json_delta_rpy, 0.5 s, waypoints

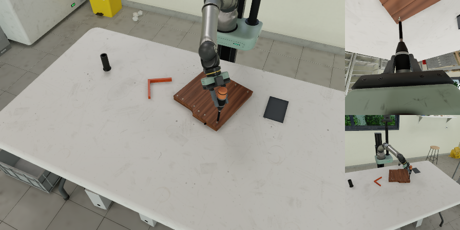R 823 226 942, 44 50 -75, -75 67 0, 36. Base. Camera 1634 403 1849, -56 -29 -77, -42 91 -3

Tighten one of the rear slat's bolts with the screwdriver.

{"arm": {"position": {"x": 0.0, "y": -4.3, "z": -6.5}, "rotation": {"roll": 0.0, "pitch": -0.1, "yaw": 0.0}, "grip": 0.24}}
